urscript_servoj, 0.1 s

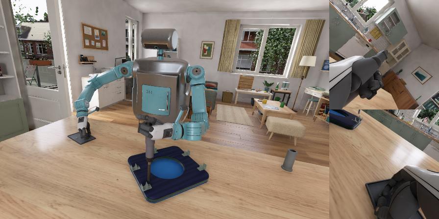R joints -3 69 -17 109 78 -31 -5, 399 -329 -1, -7 25 -97, 92 38 3, 0, tips 18 36 107, 19 58 108, 7 44 74. L joints 43 14 -7 76 97 -50 21, 641 110 273, 0 -100 8, -100 0 -3, 0, tips 65 -95 80, 22 -33 65, 5 -30 62. Torso joints 268. Base. Camera 1108 356 497, -91 -27 -30, -31 95 7
servoj([-0.0554, 1.2050, -0.3039, 1.9024, 1.3626, -0.5477, -0.0850]) # right
rq_move(254) # right
set_thumb([0.018, 0.036, 0.107]) # right
set_index([0.019, 0.058, 0.108]) # right
set_middle([0.007, 0.044, 0.074]) # right
servoj([0.7529, 0.2498, -0.1307, 1.3193, 1.6971, -0.8746, 0.3707]) # left
rq_move(255) # left
set_thumb([0.065, -0.095, 0.080]) # left
set_index([0.022, -0.033, 0.065]) # left
set_middle([0.005, -0.030, 0.062]) # left
set_torso([0.268])
set_base([0.000, 0.000, 0.0000])

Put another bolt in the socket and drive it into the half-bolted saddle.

servoj([-0.0528, 1.1998, -0.3078, 1.8953, 1.3638, -0.5477, -0.0927]) # right
rq_move(253) # right
set_thumb([0.018, 0.035, 0.107]) # right
servoj([0.7607, 0.2545, -0.1377, 1.3309, 1.6867, -0.8699, 0.3933]) # left
set_thumb([0.063, -0.096, 0.080]) # left
set_index([0.022, -0.036, 0.061]) # left
set_middle([0.005, -0.034, 0.058]) # left
